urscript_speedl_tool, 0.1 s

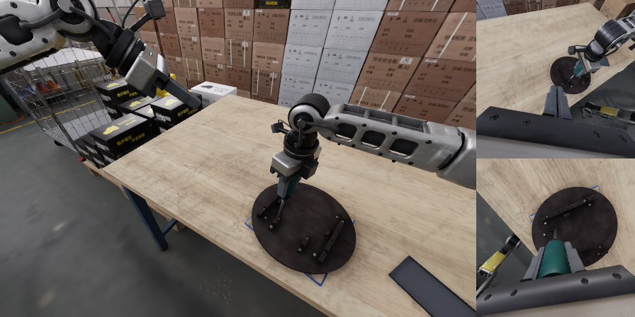R 128 366 319, -1 100 2, 79 0 61, 36. L -94 161 378, 68 71 21, 29 0 -96, 0. Base. Head 11 40. Camera 540, 0 64 77, 100 0 0

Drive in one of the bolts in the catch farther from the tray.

speedl(in_tool([-0.001, -0.003, 0.015, 0.00, 0.00, 0.00]), a=5) # right
rq_move(194) # right
speedl(in_tool([0.000, 0.000, 0.000, 0.00, 0.00, 0.00]), a=5) # left
rq_move(243) # left
set_base([0.000, 0.000, 0.00])
set_head([0.00, 0.00])
